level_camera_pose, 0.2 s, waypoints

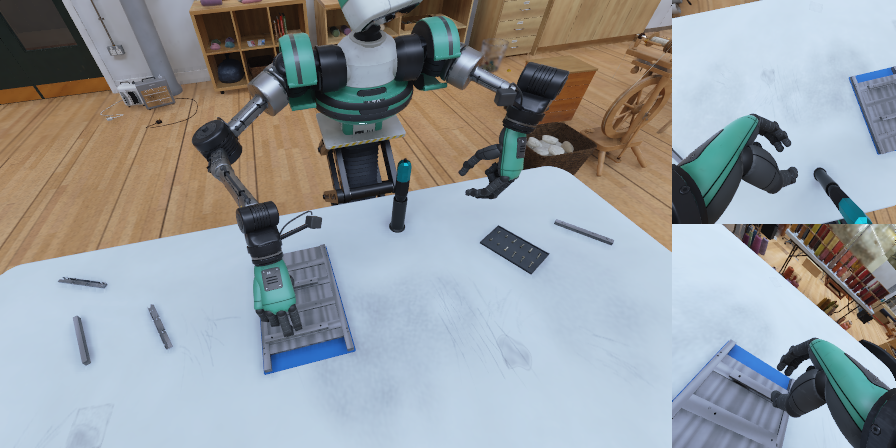R -122 596 328, 3 100 0, 23 -1 -97, 31, tips 15 24 124, 24 70 125, 6 70 125, -10 40 66, -21 39 60. L 272 444 559, -54 77 34, -31 -56 77, 31, tips 15 -23 124, 24 -70 125, 6 -70 125, -10 -40 66, -21 -39 60. Base. Camera 694, -4 71 70, 100 5 0
R469649332503600500523499403031t500500500i500500500m500500500r500500500l500500500 L568611390446577534469444577031t500500500i500500500m500500500r500500500l500500500 B500500500

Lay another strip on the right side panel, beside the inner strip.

Rl500500499 L569612389458586529468456584031r500499499l500500499
